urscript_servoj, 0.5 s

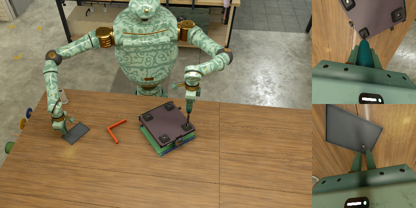R joints 82 73 -102 80 -110 73 -93, 440 -527 46, 0 0 -100, 99 -17 0, 15. L joints 96 36 -74 90 136 -132 -4, 532 193 290, 0 -1 -100, -97 26 0, 31. Torso joints 311. Base. Camera 1527 -39 1385, -68 4 -73, 9 100 -3
servoj([1.4274, 1.2702, -1.7847, 1.3946, -1.9262, 1.2724, -1.6223]) # right
rq_move(221) # right
servoj([1.6724, 0.6234, -1.2932, 1.5631, 2.3750, -2.2984, -0.0667]) # left
rq_move(183) # left
set_torso([0.311])
set_base([0.000, 0.000, 0.0000])

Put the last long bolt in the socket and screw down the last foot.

servoj([1.6635, 0.6185, -1.2947, 1.5748, 2.3630, -2.2872, -0.0590]) # left
rq_move(205) # left
